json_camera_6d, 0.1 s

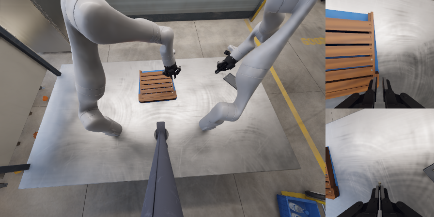R 423 -288 828, -31 34 89, 95 12 29, 2. L 74 -231 779, 24 34 91, 97 -17 -20, 12. Camera 800, 0 -36 -93
{"right": {"position": [0.423, -0.288, 0.828], "rotation": [0.013, -0.933, 0.360, 0.949, 0.124, 0.289], "gripper": 0.002}, "left": {"position": [0.074, -0.231, 0.779], "rotation": [-0.087, -0.926, 0.367, 0.966, -0.169, -0.197], "gripper": 0.012}}

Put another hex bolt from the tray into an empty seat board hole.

{"right": {"position": [0.380, -0.286, 0.813], "rotation": [-0.206, -0.938, 0.278, 0.895, -0.065, 0.442], "gripper": 0.000}, "left": {"position": [0.074, -0.239, 0.726], "rotation": [-0.069, -0.927, 0.368, 0.910, -0.210, -0.358], "gripper": 0.012}}
